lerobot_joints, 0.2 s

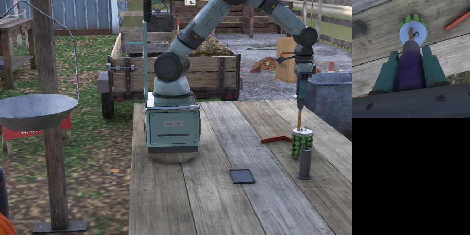R joints 22 34 21 97 -14 52 12, 500 -93 270, 1 0 -100, 12 99 0, 35. Camera -119 -1804 694, 7 96 -28, 100 -8 0
{"j1.pos": 22.1, "j2.pos": 33.9, "j3.pos": 20.8, "j4.pos": 96.8, "j5.pos": -14.4, "j6.pos": 51.5, "j7.pos": 11.6, "grip.pos": 37}

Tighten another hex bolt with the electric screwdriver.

{"j1.pos": 22.1, "j2.pos": 34.3, "j3.pos": 20.7, "j4.pos": 97.0, "j5.pos": -14.5, "j6.pos": 51.6, "j7.pos": 11.7, "grip.pos": 26}
